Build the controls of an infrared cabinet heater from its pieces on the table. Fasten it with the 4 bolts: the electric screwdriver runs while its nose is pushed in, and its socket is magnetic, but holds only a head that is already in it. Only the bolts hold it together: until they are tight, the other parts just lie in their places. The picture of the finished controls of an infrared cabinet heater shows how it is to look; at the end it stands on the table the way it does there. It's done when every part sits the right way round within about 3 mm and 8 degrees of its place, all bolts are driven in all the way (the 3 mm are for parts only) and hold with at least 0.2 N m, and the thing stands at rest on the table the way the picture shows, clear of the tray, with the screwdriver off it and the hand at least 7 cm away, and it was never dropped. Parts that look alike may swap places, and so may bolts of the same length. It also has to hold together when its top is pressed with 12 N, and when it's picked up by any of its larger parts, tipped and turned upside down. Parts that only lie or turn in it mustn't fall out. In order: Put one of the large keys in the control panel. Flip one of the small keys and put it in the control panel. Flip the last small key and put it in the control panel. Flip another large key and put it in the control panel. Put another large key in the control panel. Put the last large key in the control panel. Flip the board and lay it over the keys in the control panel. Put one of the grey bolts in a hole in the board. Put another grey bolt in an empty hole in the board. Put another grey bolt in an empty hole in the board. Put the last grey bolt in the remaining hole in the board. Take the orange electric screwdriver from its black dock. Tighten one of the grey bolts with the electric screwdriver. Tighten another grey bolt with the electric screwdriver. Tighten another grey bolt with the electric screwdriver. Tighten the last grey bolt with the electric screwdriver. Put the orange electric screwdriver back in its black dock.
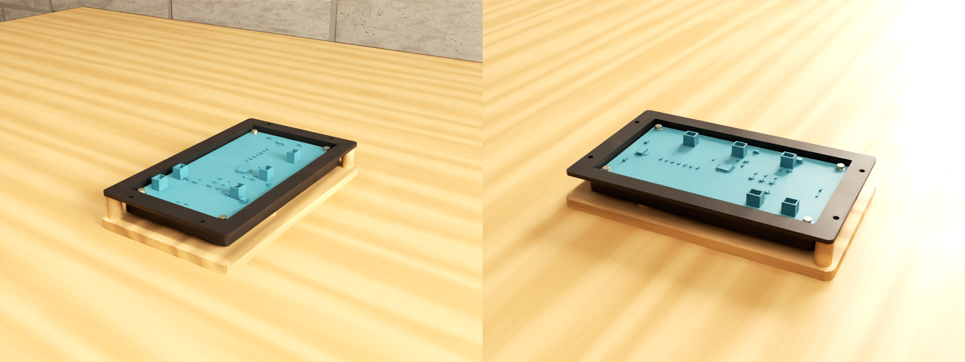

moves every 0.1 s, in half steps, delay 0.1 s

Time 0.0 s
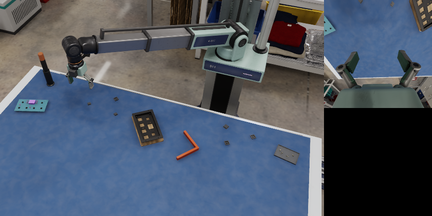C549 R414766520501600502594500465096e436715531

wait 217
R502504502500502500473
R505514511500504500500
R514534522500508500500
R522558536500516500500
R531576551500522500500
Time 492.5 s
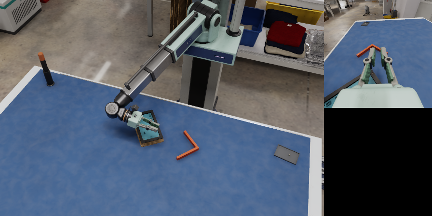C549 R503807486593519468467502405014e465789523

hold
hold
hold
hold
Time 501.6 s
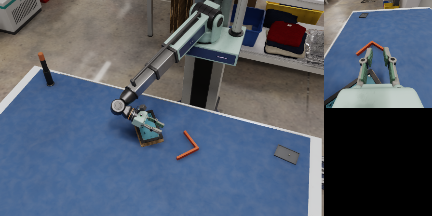C549 R507807485588537471468502405029e474779521

R555502492517480566500
R565504491514472564500
R572502487510462559500
R576504484504454555500
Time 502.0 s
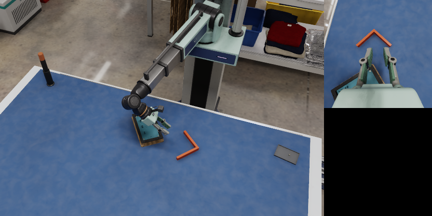C549 R515807484573566483475502403029e491764514

R582506482501448548500
R586508485498444544500
R586508489496440538500
R585510493495436532500
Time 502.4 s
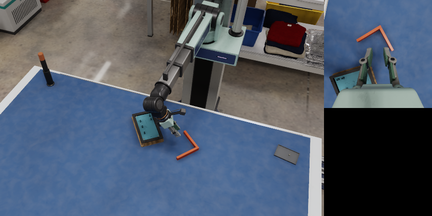C549 R528808482551586502501501400029e514756503

R585512493493434527500
R585514491492432521500
R587516491490430517500
R587516491490430515500
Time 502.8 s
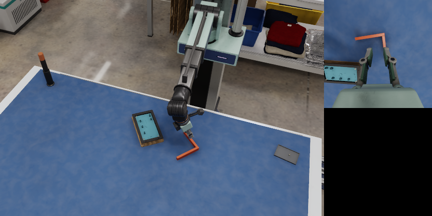C549 R545810480529595515542501409029e535754497

R585516491489430513500
R583516490489430511500
R581516490489430509500
R581516490487428507500
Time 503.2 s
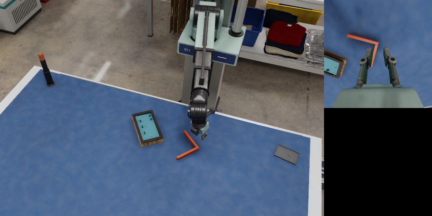C549 R557813479516597518571501430029e555755494

R584514488487428507500
R585514491487428505500
R587514495488430503500
R587514499490430501500
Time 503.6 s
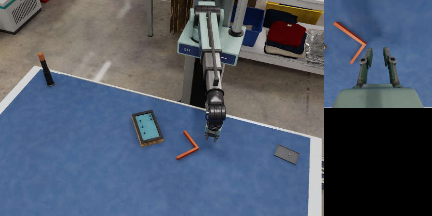C549 R573816477503599514595501470029e571757494

R584514501490430501500
R583516498492428499500
R583518494492428497500
R583518492492428497500
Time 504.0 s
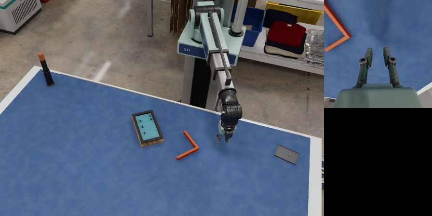C549 R586818477498600509600501506029e586759497

R581516492494428497500
R581516494494428497500
R579516494496428498500
R579516494498428498500
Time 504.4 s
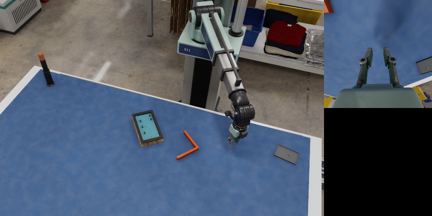C549 R601821476497600504586501551029e598761498

R579514494498428498500
R581514494498428498500
R581514492500428498500
R581514490500428500500
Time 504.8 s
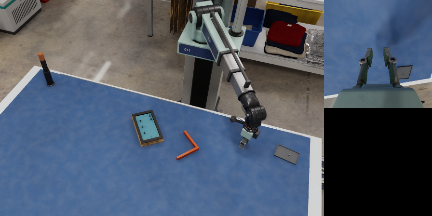C549 R614824475497600501558501582029e609763498

R584516488500428500500
R583516490500428500500
R583518492500428500500
R585518495500428502500
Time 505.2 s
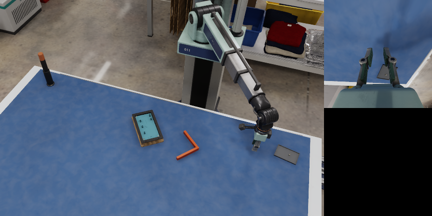C549 R627826473497600500519501598029e621765495

R587518495500428502500
R591518493500428502500
R593520491500428502500
R597520492500428502500
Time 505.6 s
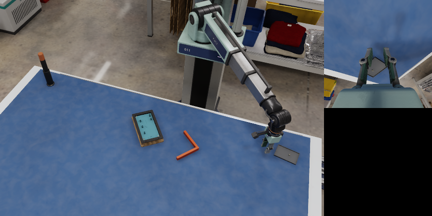C549 R640829472496600499482500598029e634768494

R599520494498428504500
R601516494498434504500
R599516492495446506500
R587514491495462506500
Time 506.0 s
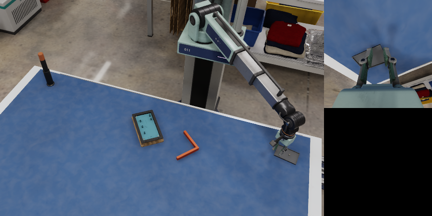C549 R656832470495600496444500583029e649771493

R569512493
R543508494496492502500
R522504498
R508502499
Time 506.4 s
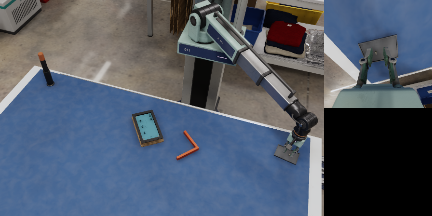C549 R671835468493600493427500569029e662773492

R502500500500500500500
hold
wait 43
R500504500500500500483
R502518498
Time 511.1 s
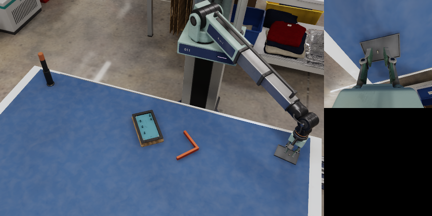C549 R672835468493599492427500568029e663774493

R502532498502498500500
R502536498
R500528498
R500516500
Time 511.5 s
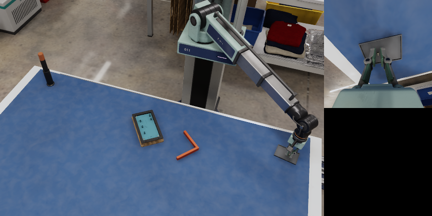C549 R672839468493600493427500568012e663777492

R500510500
hold
R500504500
hold
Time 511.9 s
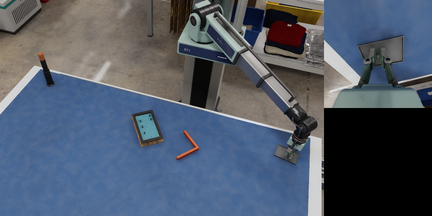C549 R672841468493600493426500568012e663779492

hold
hold
R500504500500500500494
R500504500500500500494
R500504500500500500494
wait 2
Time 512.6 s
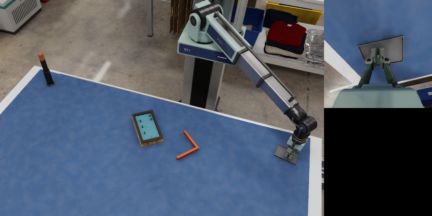C549 R672841468494600493426500568006e663779492

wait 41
R500498500
R500486500
R492466503500508502500
R473442509498522502500
R452436517498540502500
R433448525498554502500
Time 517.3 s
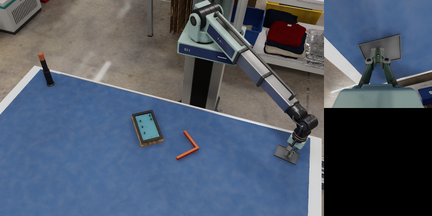C549 R671838468493600493428500569006e662775492

R420466532500566502500
R418480534500570500500
R416486534500572498500
R410488531500572498500
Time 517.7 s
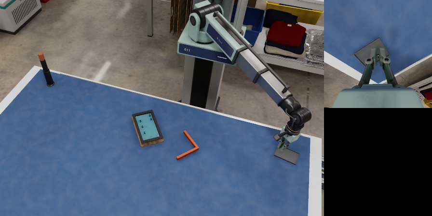C549 R659829474490599495458500591006e652769497

R408490531500572498500
R407492529500572496500
R409496529500572496500
R408498531500570496500
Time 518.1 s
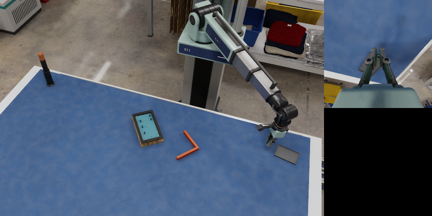C549 R644828479490600500499500600006e638767501

R410498533500570498500
R412498535500572498500
R412498535500572498500
R410498535498572496500
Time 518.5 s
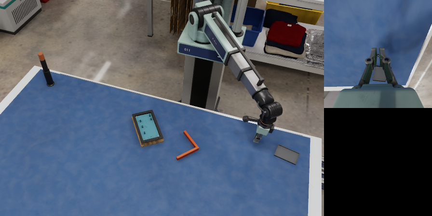C549 R631827484492600503534500594006e624766505

R410498535498572498500
R410498533498572498500
R412500531500570500500
R413502529500570500500
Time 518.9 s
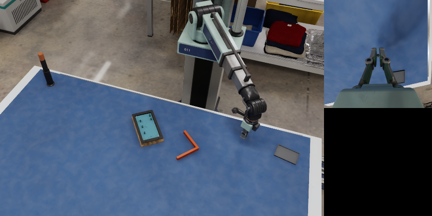C549 R616827490496600505570500571006e609765511

R411504529502572502500
R409504529506572503500
R411502529508572503500
R413498529510570503500
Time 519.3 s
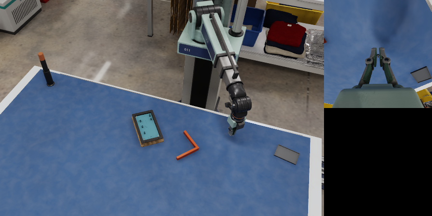C549 R599827496498600507595500532006e595766516

R414496534514570501500
R416498536516570500500
R416498536518568498500
R416498534521568496500
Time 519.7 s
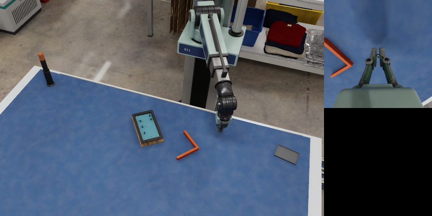C549 R585827501502599514600500491006e582765518

R414498532523568494500
R413498529523566490500
R413500527523566488500
R413500527524564484500
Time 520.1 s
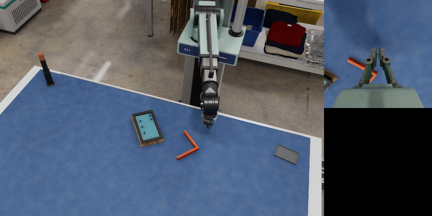C549 R571826506513596524588500453006e565766518

R415500528524564480500
R413500529523564476500
R413500529521564474500
R413500529519562472500
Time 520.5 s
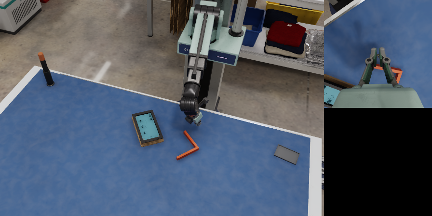C549 R556826511533590528564500424006e544769519

R417502530517562470500
R418502532515562469500
R420502534511562467500
R420500536507562467500
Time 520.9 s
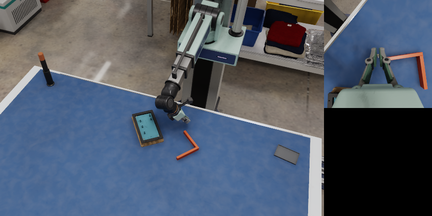C549 R544826515554581522537500407006e521774527

R420500538503560466500
R420500538501560466500
R420500538499562466500
R422500538495562465500
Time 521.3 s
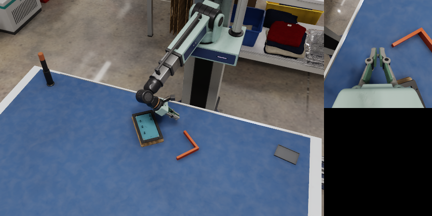C549 R528826522575566498497500400006e501781542

R422502536491562465500
R424502537487562467500
R426502535485562468500
R428502535483562470500
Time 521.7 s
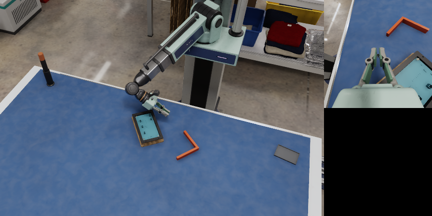C549 R517826527581551471466501406006e488789562

R428502535481562472500
R428504535479562474500
R430506533476558477500
R437510530478554482500
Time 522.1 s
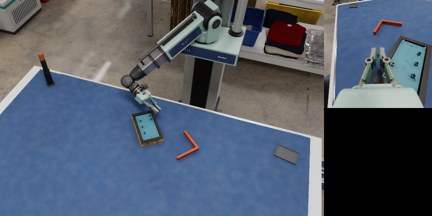C549 R502827534569530435431501427006e483797582

R449516523481542486500
R468524515489528491500
R485524509
R494516503
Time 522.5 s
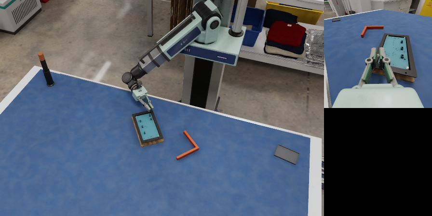C549 R494828538553516417416501446006e484806594

hold
R500502500
R500502500500500500500
hold
R500500500
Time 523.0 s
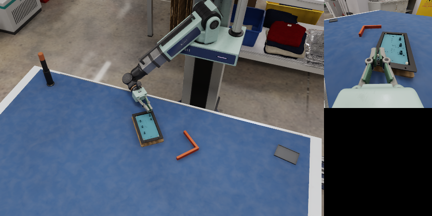C549 R493831539550515415414501450006e484808595

hold
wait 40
R500502500498500500500
R502508498496500498500
R502514498
